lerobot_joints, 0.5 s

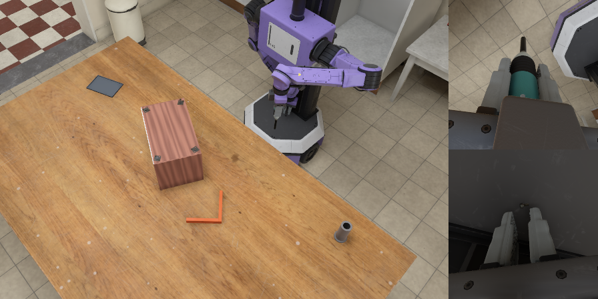R joints -18 15 100 87 -39 85 32, -2 8 284, -2 -2 -100, 48 -88 1, 18. L joints 143 59 52 117 -30 -107 39, 429 252 823, 0 0 -100, -68 -73 0, 31. Torso joints 491. Base. Camera 1374 949 2122, -39 -43 -81, -74 67 0
{"right_j1.pos": -18.0, "right_j2.pos": 15.0, "right_j3.pos": 100.1, "right_j4.pos": 87.5, "right_j5.pos": -39.5, "right_j6.pos": 84.8, "right_j7.pos": 31.5, "right_grip.pos": 19, "left_j1.pos": 142.7, "left_j2.pos": 59.5, "left_j3.pos": 52.2, "left_j4.pos": 116.7, "left_j5.pos": -29.7, "left_j6.pos": -107.2, "left_j7.pos": 39.4, "left_grip.pos": 33, "t1.pos": 490.8, "forward.pos": 0.0, "left.pos": 0.0, "turn_left.pos": 0.0}

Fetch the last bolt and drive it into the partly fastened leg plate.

{"right_j1.pos": -18.0, "right_j2.pos": 15.0, "right_j3.pos": 100.1, "right_j4.pos": 87.5, "right_j5.pos": -39.5, "right_j6.pos": 84.7, "right_j7.pos": 31.5, "right_grip.pos": 19, "left_j1.pos": 142.8, "left_j2.pos": 59.5, "left_j3.pos": 52.3, "left_j4.pos": 116.6, "left_j5.pos": -29.6, "left_j6.pos": -107.3, "left_j7.pos": 39.5, "left_grip.pos": 0, "t1.pos": 490.9, "forward.pos": 0.0, "left.pos": 0.0, "turn_left.pos": 0.0}
